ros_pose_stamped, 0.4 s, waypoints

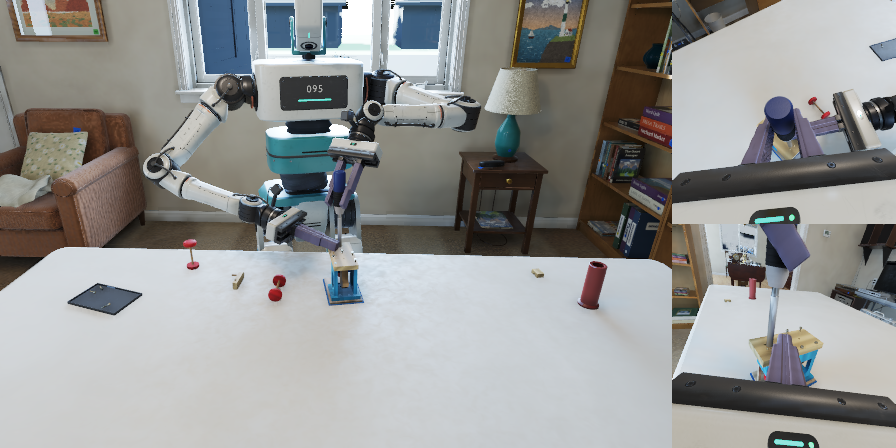R 489 -28 118, 64 75 -20, 76 -65 0, 0. L 487 -19 236, 52 -48 -71, -68 -73 -1, 30. Base. Camera 1511 -280 642, -89 22 -40, 24 97 0
right_pose: {position: {x: 0.4890, y: -0.0279, z: 0.1176}, orientation: {x: -0.703, y: -0.327, z: -0.574, w: 0.263}}
right_gripper: {position: 0.0000}
left_pose: {position: {x: 0.4874, y: -0.0193, z: 0.2357}, orientation: {x: 0.859, y: -0.340, z: 0.358, w: 0.136}}
left_gripper: {position: 0.0303}
base: {forward: 0.0000, left: 0.0000, turn_left: 0.000}

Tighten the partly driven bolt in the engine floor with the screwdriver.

right_pose: {position: {x: 0.4889, y: -0.0279, z: 0.1157}, orientation: {x: -0.705, y: -0.327, z: -0.572, w: 0.263}}
right_gripper: {position: 0.0025}
left_pose: {position: {x: 0.4877, y: -0.0184, z: 0.2304}, orientation: {x: 0.860, y: -0.340, z: 0.355, w: 0.134}}
left_gripper: {position: 0.0000}
base: {forward: 0.0001, left: -0.0001, turn_left: 0.000}
